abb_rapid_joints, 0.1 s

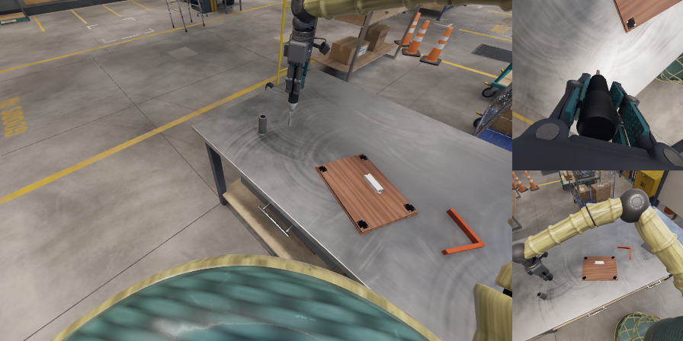R joints 124 14 53 79 129 74 -26, 839 11 293, 1 0 -100, -96 27 -1, 34. Torso joints 579. Camera 126 14 663, 63 12 -77, 19 -98 0
MoveAbsJ [124.3,14.0,53.2,79.5,128.6,73.7,-25.9], vmax, fine, tool0;
g_MoveTo 34.3;
Set_torso [579.0];

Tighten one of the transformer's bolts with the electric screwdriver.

MoveAbsJ [127.6,17.5,49.4,85.5,130.0,71.1,-11.4], vmax, fine, tool0;
g_MoveTo 24.6;
